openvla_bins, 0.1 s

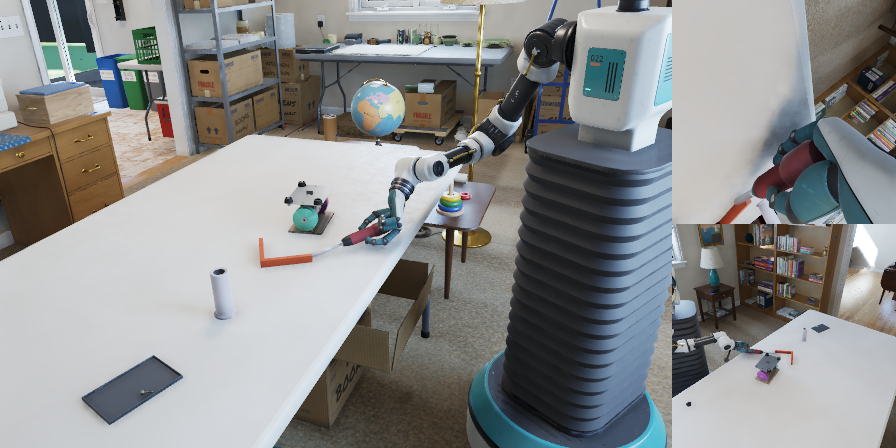R 81 25 1447, -89 42 -17, 46 81 -37, 23, tips 16 28 124, 24 65 125, 6 67 125, -10 43 56, -22 42 51. Base. Camera 682, -4 -90 -43

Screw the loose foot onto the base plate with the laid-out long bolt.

126 128 128 128 128 128 21 128 128 128 128 128 128 128 128 128 128 128 128 128 128 128 128 128 128
